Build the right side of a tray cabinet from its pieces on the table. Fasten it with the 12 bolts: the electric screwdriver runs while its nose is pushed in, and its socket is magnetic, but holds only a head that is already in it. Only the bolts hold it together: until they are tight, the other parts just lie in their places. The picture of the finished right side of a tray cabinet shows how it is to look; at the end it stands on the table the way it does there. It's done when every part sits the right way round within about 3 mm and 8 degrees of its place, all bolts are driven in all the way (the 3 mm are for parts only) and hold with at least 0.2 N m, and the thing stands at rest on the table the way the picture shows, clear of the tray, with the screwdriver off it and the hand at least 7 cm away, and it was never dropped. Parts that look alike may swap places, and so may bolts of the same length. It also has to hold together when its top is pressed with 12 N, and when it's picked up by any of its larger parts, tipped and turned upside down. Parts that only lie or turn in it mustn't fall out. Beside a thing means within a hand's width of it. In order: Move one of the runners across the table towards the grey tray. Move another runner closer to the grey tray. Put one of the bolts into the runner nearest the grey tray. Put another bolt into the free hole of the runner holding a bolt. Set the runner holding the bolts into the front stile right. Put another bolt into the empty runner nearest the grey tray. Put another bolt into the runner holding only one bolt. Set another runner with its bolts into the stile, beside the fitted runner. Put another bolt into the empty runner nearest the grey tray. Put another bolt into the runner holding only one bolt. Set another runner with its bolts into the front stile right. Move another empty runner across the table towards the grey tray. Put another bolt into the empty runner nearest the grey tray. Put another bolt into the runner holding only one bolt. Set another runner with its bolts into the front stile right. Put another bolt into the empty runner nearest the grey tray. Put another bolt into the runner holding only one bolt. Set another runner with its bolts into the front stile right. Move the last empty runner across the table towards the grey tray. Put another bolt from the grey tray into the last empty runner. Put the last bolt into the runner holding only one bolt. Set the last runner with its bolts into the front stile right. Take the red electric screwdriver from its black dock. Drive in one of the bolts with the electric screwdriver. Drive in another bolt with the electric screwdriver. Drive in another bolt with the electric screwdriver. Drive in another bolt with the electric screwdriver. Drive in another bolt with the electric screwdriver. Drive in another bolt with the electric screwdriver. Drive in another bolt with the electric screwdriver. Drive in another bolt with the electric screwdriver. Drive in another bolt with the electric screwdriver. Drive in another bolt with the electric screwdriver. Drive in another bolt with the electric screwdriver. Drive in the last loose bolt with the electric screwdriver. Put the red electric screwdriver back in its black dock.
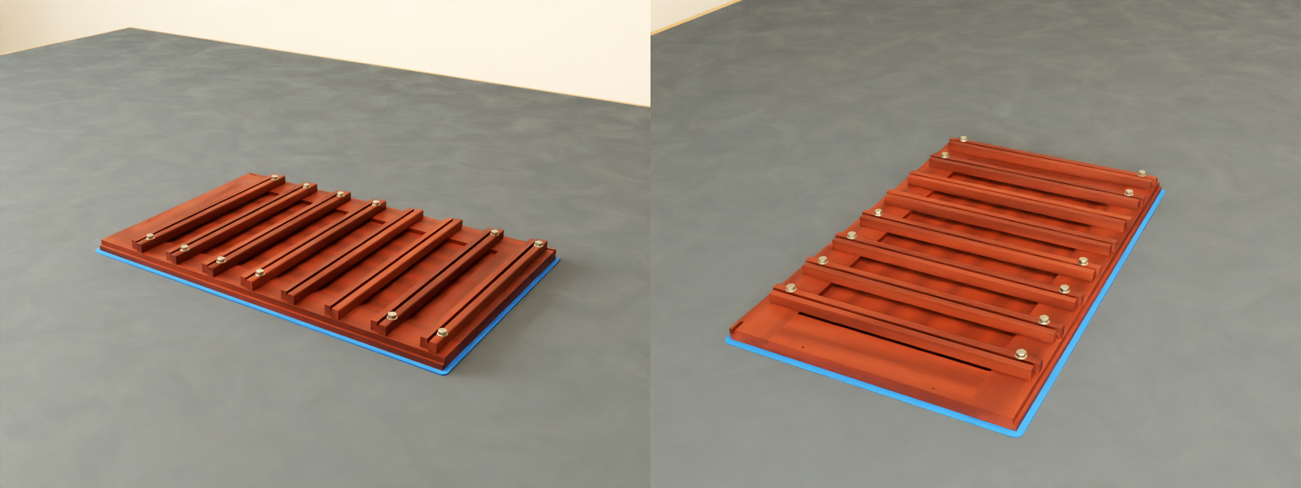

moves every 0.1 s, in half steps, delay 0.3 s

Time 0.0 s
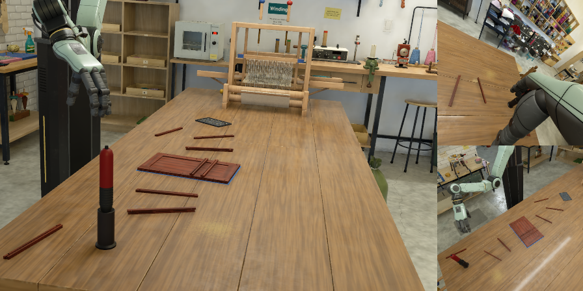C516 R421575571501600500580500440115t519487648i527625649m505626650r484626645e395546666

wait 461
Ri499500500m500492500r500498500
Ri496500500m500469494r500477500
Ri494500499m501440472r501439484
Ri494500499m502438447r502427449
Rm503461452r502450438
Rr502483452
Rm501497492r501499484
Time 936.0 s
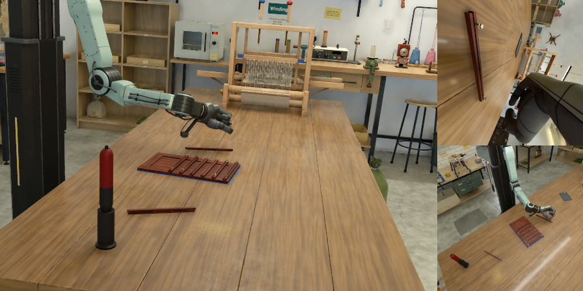C516 R523625724590544506493500600000t522542628i525571630m508552589r486548580e399586727

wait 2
R499496501501500501500
R496486501
R492486500500498511500t500499500i499501500
R489496500501494527500
R486506500502490540500t500498500i499502500
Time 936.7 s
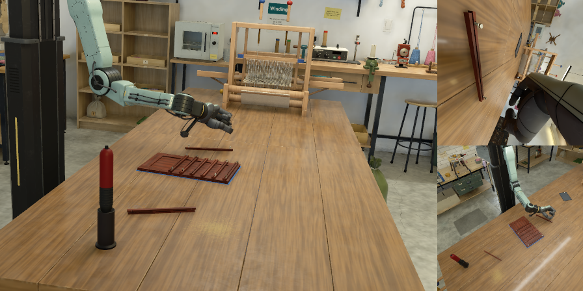C516 R523625724590544506493500600000t522542628i525571630m508552589r486548580e399586727

R480516500505488548500
R477516499503490552500t500497500i500502500
R475514499500492555500
R475512499497494555500i500502500
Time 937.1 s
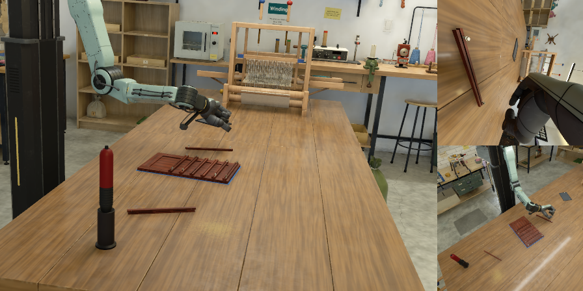C516 R519624724580559510489498599001t522542628i524572630m508552589r486548580e403585725

R476512495494496555500
R476512495493500556500t500498500
R476508498492502555500
R475506497489502552500i500501500
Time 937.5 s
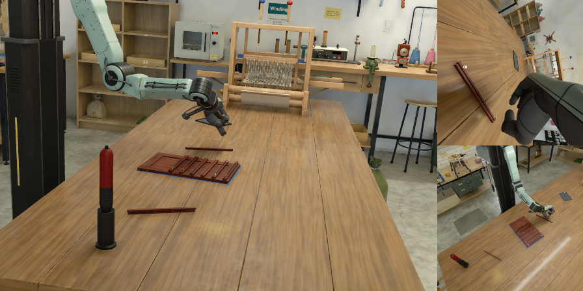C516 R513629724551585514485492599005t522539628i524574630m508552589r486548580e414579721

R477506497486504552500
R480510497486504546500
R484518498489502535500
R489526497494502522500
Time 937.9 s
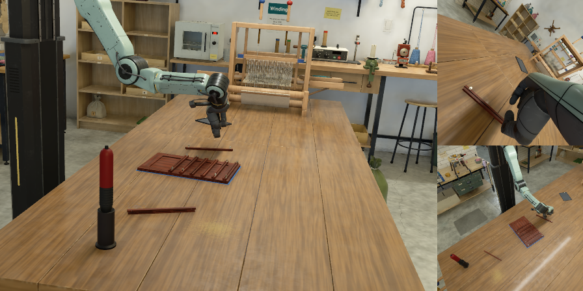C516 R505632723508599506489495599007t522537628i524575630m508552589r486548580e430569719

R493528498
R497520500
R499510499
R500502500
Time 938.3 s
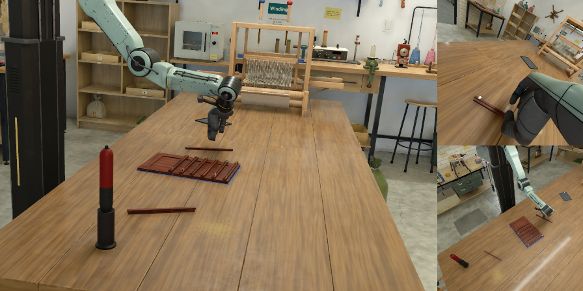C516 R501636722486599500492499600008t522537628i524576630m508552589r486548580e436564718

hold
hold
hold
hold
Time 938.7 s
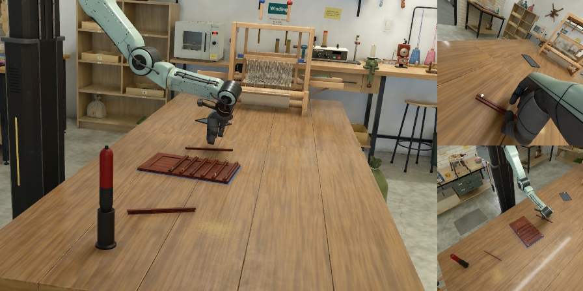C516 R501638722485599500492499600008t522537628i524576630m508552589r486548580e437563718

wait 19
R500502500
R500512500
R499522501
R500526503500498500500
R501526501
R500522500
